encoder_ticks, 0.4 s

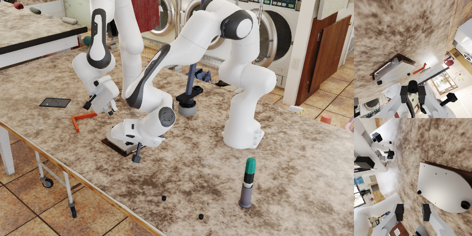R joints -31 11 62 142 77 31 -41, 467 -59 178, 0 73 -69, 1 -69 -73, 30. L joints -3 19 22 133 72 38 6, 535 121 129, 1 -72 -70, 78 -43 45, 16. Camera 1308 1005 924, -67 -55 -51, -64 77 2
1693,2178,2749,3663,2919,2401,1583,30,2010,2259,2301,3563,2869,2485,2112,16

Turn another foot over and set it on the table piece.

1628,2237,2754,3650,3046,2534,1420,30,1962,2249,2317,3583,2981,2614,2134,0
